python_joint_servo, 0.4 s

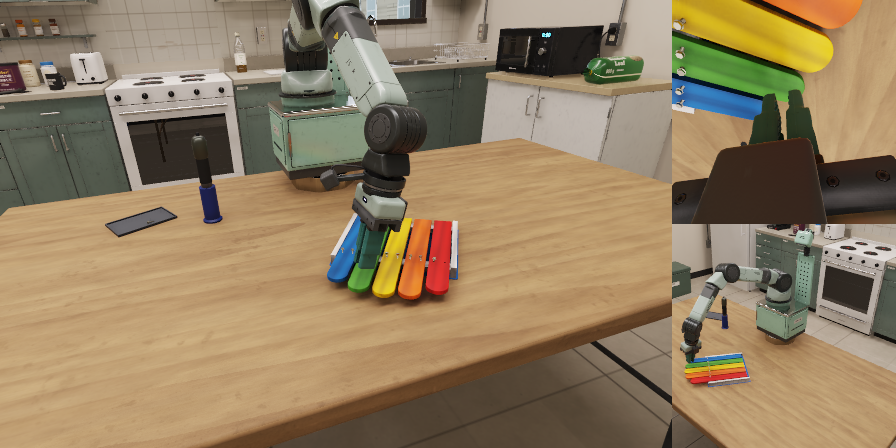R joints 11 67 16 69 -38 50 -67, 602 -105 70, 0 -23 -97, 100 -2 0, 10. Camera 1168 -337 431, -86 28 -43, 32 95 -4
arm.servo_j([0.188, 1.177, 0.276, 1.207, -0.660, 0.873, -1.178])
arm.gripper.move(0.010)

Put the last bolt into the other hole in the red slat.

arm.servo_j([0.254, 1.211, 0.258, 1.115, -0.555, 0.940, -1.057])
